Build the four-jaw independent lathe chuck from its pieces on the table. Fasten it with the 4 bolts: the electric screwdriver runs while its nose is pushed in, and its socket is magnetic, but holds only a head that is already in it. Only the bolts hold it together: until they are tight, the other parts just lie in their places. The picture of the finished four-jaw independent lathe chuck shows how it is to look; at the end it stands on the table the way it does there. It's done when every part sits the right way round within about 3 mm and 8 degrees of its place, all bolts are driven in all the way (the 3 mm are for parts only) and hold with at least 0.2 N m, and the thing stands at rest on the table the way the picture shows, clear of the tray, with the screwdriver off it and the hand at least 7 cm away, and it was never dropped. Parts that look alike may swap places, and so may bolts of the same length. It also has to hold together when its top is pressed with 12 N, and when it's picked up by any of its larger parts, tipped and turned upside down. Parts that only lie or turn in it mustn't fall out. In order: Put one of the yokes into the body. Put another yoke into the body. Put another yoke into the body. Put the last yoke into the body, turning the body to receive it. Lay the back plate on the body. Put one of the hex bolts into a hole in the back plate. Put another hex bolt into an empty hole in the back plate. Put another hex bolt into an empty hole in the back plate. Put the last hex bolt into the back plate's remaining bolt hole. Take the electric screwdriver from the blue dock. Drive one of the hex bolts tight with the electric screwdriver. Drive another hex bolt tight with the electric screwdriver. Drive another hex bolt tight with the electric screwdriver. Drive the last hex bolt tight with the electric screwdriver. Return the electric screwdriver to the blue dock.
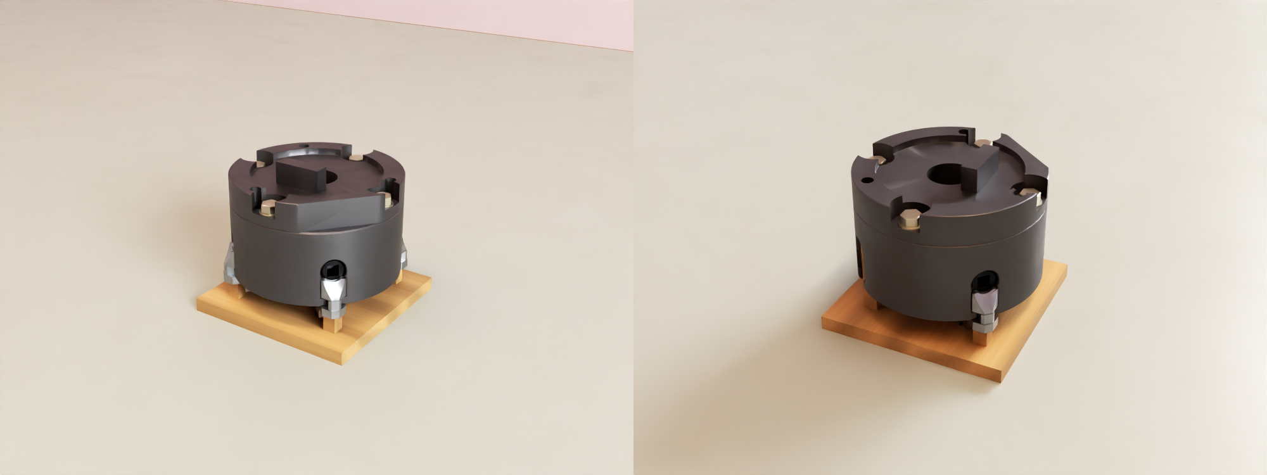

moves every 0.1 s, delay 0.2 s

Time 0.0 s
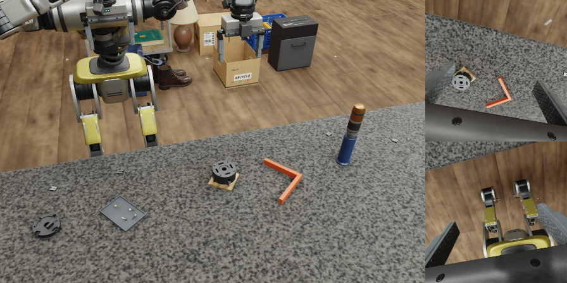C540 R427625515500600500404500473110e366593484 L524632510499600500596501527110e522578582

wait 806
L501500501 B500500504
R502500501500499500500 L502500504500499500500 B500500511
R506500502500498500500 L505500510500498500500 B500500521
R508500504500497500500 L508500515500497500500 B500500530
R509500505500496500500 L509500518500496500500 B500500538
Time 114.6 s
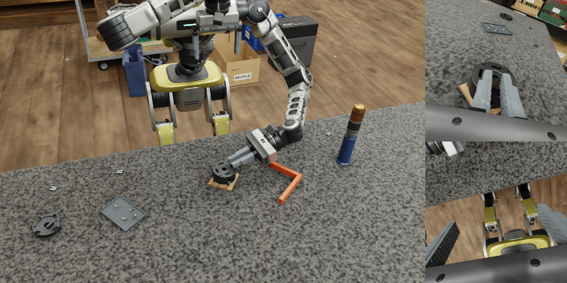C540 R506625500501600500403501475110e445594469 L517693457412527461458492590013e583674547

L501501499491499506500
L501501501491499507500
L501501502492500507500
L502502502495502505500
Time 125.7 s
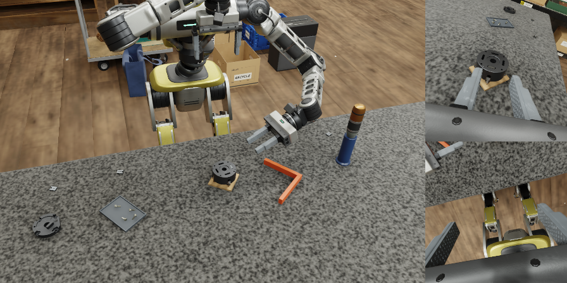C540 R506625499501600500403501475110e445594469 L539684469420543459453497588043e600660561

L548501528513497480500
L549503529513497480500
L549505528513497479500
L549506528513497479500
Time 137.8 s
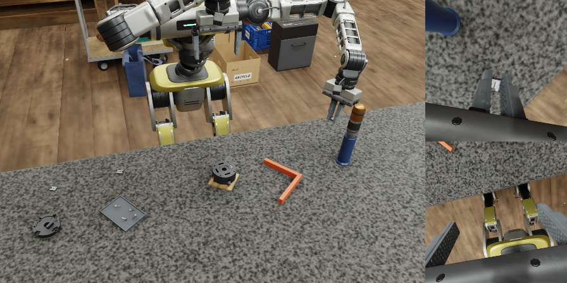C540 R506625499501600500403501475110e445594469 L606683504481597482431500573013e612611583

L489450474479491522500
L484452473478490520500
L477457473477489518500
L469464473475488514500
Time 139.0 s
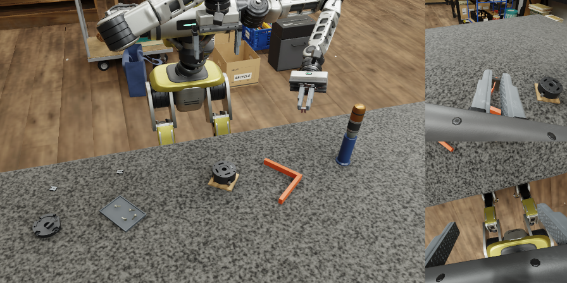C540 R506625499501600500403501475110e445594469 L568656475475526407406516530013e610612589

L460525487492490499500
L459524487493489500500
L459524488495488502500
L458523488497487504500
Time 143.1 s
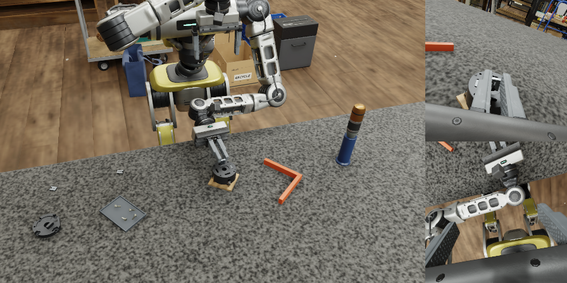C540 R506625499501600500403501475110e445594469 L513690456538522410409494460013e558681534

L507504487502500503500
L503505493
L501504497501500501500
L500503499501500500500
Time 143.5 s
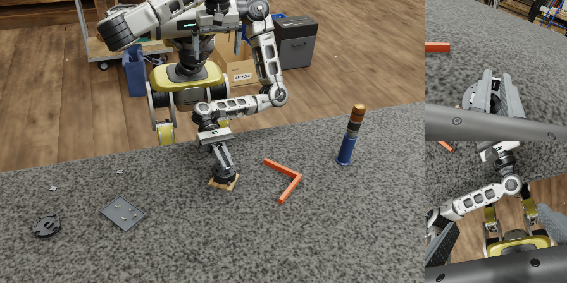C540 R506625499501600500403501475110e445594469 L516691449538527411409492459013e559680532

L500502500
L500502501
L502501501
hold
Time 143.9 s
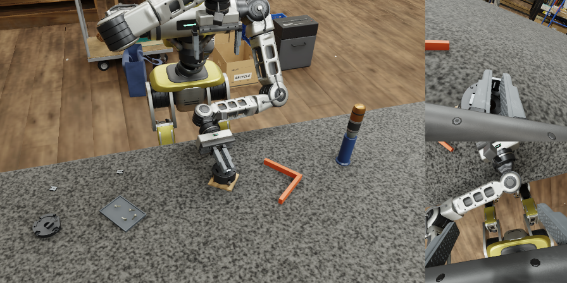C540 R506625499501600500403501475110e445594469 L516693448538528412409492459013e559680532

L503500499499500499500
L502500499497499496500
L501500499494499492500
L500501499492499490500e497499496
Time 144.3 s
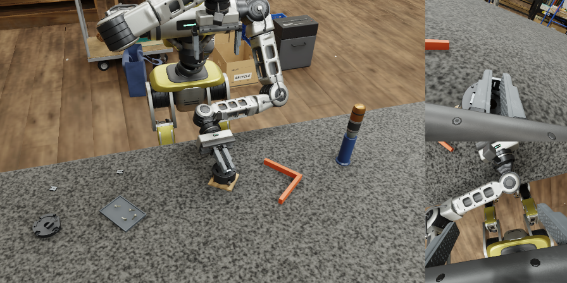C540 R506625500501600500403501475110e445594469 L516693448537526411409492460013e559680533

L499501500492500491500
L499501501494501493500
L499501501496503496500
L500501501498504499500
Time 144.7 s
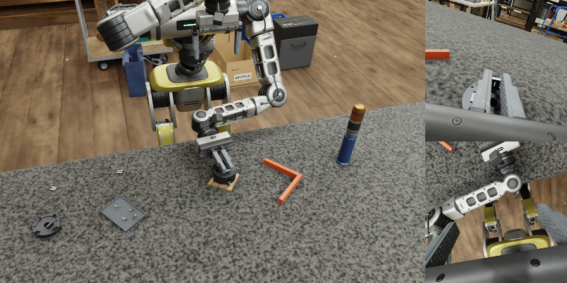C540 R506625500501600500403501475110e445594469 L515693449540513409409499460013e558680532

L501501500499504500500
L501501499
L501501498499499499500
L501501498499497499500
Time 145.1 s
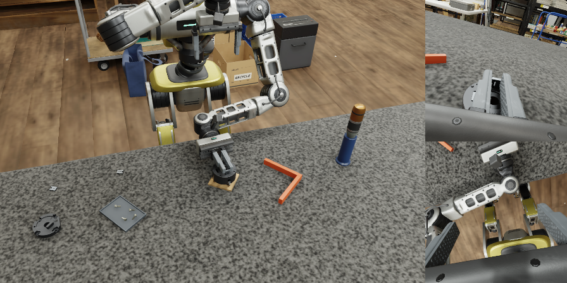C540 R506625499501600500403501475110e445594469 L515693449535508407406500465013e560680533

L501501499501497500500
L501501499501497501500
hold
hold
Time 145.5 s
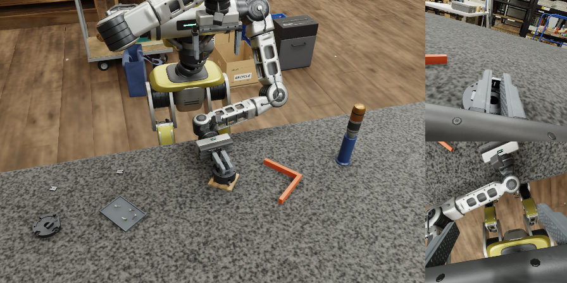C540 R506625500501600500403501475110e445594469 L515694449538508408408500462013e559680532

hold
hold
L501500499500500500514
L501500499500500500511
L500500499500500500505
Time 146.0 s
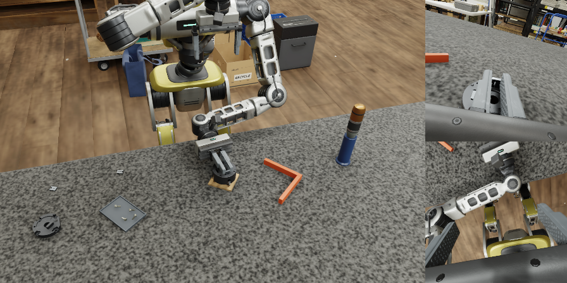C540 R506625500501600500403501475110e445594469 L515694449539508408408500460014e558680532

L499495500
L498490502
L496489508
L494492514e501501502
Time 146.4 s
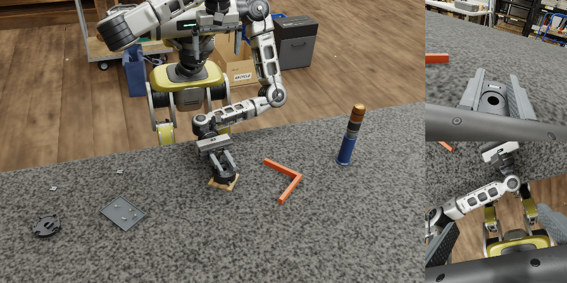C540 R506625499501600500403501475110e445594469 L515693449539508408408500460032e558680532

L494495516
L496496513
L497498508
L499499503
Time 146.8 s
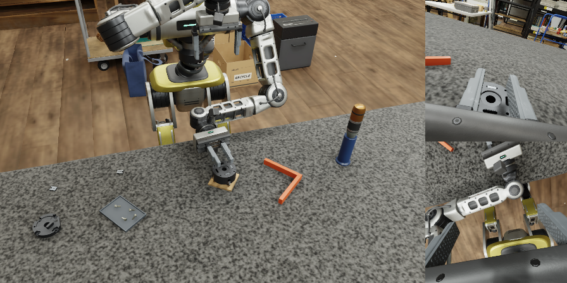C540 R506625499501600500403501475110e445594469 L513689454539508408408500461032e558681533

hold
L500500500
hold
hold
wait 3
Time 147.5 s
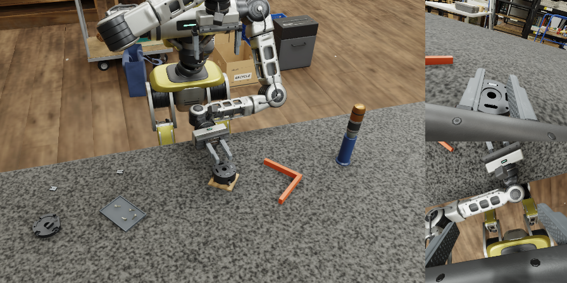C540 R506625499501600500403501475110e445594469 L513689456539508408408500460032e558681534

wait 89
R497501499500501500495 L500497501500501499500
R490504495500505500500e484494499 L501489502499503498500
R479507490500510500491e469487500 L502482503498507494500
R467510484499516501500e455486502 L505479505495513489500
R459513481499519501490 L507478507493518484500
R454515480499521501500 L508478508491521480500e550474503
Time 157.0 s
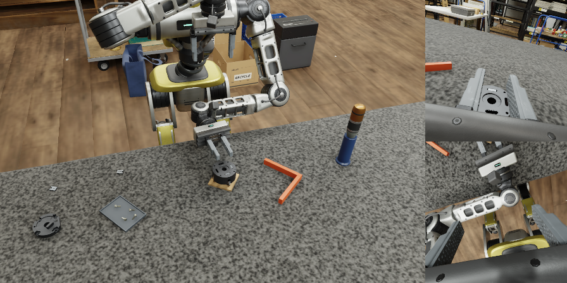C540 R500628497500600500401500485096e433590470 L513683457533504406406505468032e566678534

R452517480500522501490 L507478508490521478500
R453519480500522501500 L508480510490521478500
R454519479499522501490e449514512 L508481512490520477500
R455519479499521501500 L508482512489518477500
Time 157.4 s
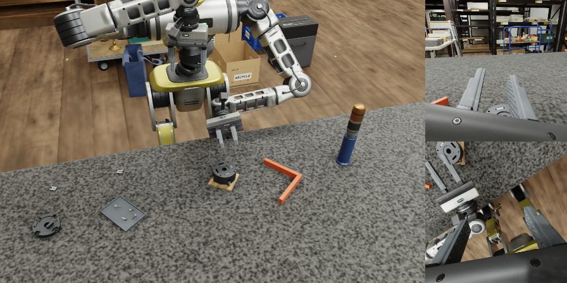C540 R480635488499600499401499517076e410596471 L516674460501486401405531494032e586666537

R455521479499521501490 L507483512488518477500
R455524479499521502500 L507484512488517476500
R455524480499521502492 L507484513487516475500
R456524480499521501500 L507484514487516476500
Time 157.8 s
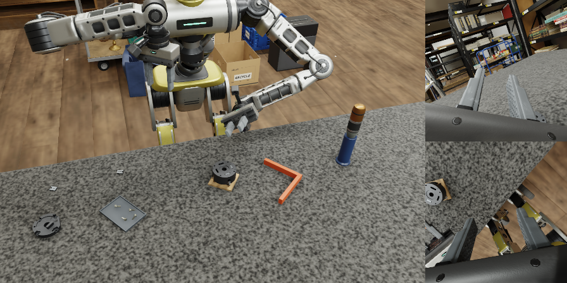C540 R463642480498600499410499544056e394601477 L519667465472476407419558510032e598654541

R456525480499521501500 L508484513487516476500
R457525481499520501500 L509485511487515475500
R457525482499520501500 L510487511486515475500
R457527482499520502500 L509488512486515476500
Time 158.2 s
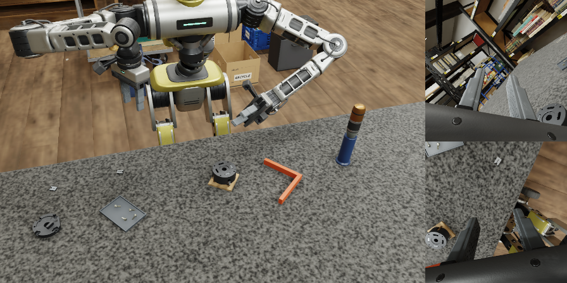C540 R442654471496600499431498572048e374611492 L523660471439477424453588511032e609636551

R458528481499520501500 L509489513486515476500
R458529481499519501500 L509490514486514475500
R458529482499519501500 L509491514486514475500
R459529483499519501500 L509493514486515475500
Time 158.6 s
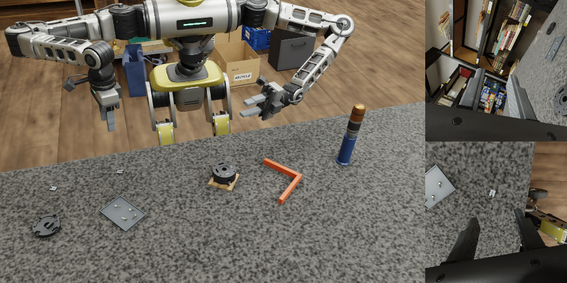C540 R423666463494600499455498590048e366616504 L528655477418489444489599498032e613623557

R459529482499519501500 L510494514486515475500
R460530481499519501500 L510494514486515475500
R461530481499519501500 L511495514487515475500
R462529481499519501500 L512497513487515475500e500491509
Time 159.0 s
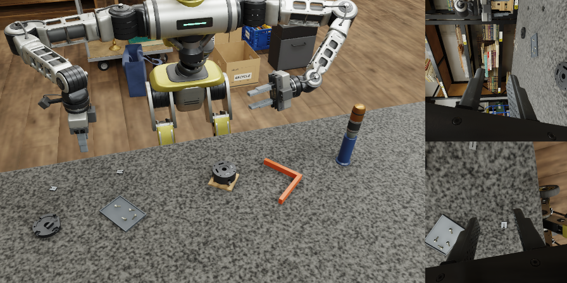C540 R405679455493600500482498598048e363617510 L532652483408512462523594476032e614615563

R464529483499518501500 L514497512487515474500
R469530484499516501500 L515497512488516474500
R476529487499512501500 L515497512489516474500
R487526493 L515498511490516474500
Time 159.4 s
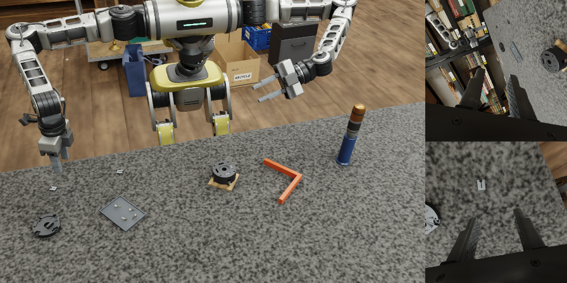C540 R391690449492600502507499600048e363619510 L537650487411537475545577454032e614612566

R496518498499501500500 L515498511491516474500
R500509499499500500500e501498497 L516497511492516474500
L518497512493516473500
L519498513494516473500
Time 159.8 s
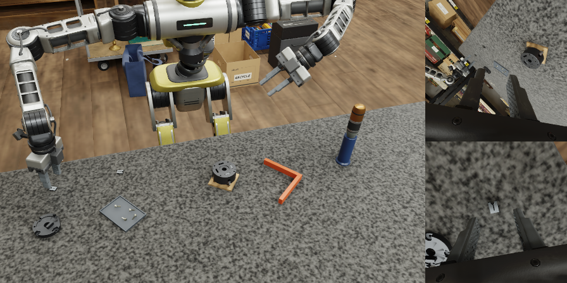C540 R384701445492600502518500598048e365621507 L544649492426566486556548432032e613608566

L519498514496516473500
L520497514498516472500
L521497513499515472500
L520497512501513474500
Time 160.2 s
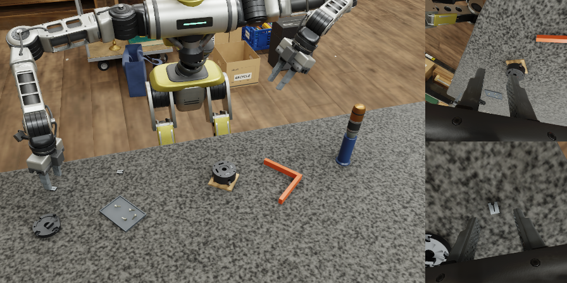C540 R384702445492600501518500598048e365620506 L552648498455589493551519416032e612602564

L517497511502511478500
L513497508502508483500
L508498505502505489500
hold
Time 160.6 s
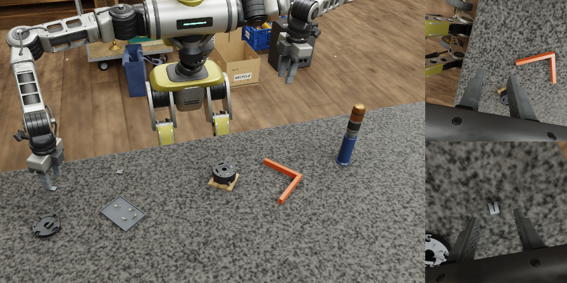C540 R384702445492600501518500598048e365620507 L560646503491600499538502407032e611595560

L501500501501501499500
hold
L500500500
hold
